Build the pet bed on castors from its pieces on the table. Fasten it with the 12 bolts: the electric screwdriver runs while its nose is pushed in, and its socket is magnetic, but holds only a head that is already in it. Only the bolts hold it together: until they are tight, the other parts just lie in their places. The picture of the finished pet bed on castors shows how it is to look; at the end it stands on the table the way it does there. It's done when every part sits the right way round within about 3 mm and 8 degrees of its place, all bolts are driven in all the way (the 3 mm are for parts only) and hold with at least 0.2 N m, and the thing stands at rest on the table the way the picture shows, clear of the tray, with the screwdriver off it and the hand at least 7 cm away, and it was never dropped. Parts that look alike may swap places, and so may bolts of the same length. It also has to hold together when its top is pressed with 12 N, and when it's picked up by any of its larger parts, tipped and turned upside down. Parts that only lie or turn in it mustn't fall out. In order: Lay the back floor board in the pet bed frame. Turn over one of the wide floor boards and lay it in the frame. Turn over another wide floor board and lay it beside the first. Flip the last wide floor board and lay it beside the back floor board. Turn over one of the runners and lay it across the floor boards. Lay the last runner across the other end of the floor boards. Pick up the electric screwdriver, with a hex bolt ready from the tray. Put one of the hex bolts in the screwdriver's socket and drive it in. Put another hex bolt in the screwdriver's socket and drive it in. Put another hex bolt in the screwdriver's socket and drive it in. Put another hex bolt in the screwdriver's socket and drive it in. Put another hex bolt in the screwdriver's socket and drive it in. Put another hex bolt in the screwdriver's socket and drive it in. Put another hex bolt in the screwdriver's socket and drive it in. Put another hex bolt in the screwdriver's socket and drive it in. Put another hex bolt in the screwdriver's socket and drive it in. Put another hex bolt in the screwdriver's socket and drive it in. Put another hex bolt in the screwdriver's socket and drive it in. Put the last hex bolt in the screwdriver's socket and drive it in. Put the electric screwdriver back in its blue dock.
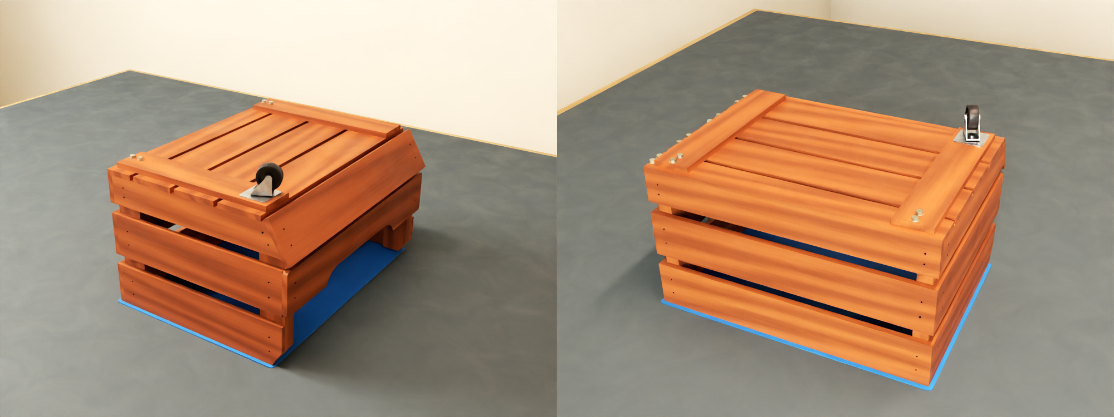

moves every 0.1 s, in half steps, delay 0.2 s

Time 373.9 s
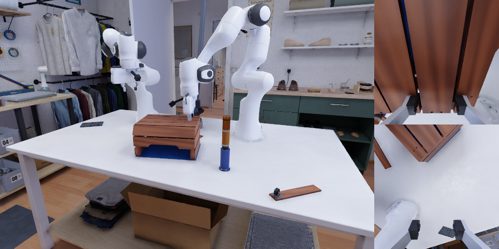C517 R420543560500600500422500438050e374476670 L503575525504600500518499598054e582451567

R539448512491546515500 L500484502
R547444515491556519500 L500476508
R545446515493560520500 L501470516500500500495
R543452511497560522500 L502458536500504500500
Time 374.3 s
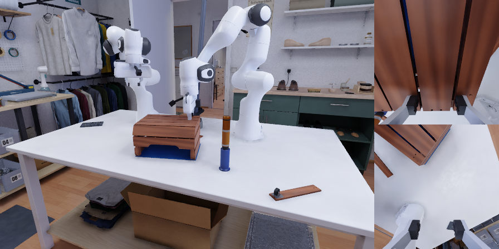C517 R426534562491599496409490461050e380472672 L503573525504600500518499598054e585451569

R541456510499560522500 L504448560500508500500
R537460508501560524500 L503460584500516502500
R530464506503560524500 L504482598502524502500
R526470502507560522500 L504498606502528502500
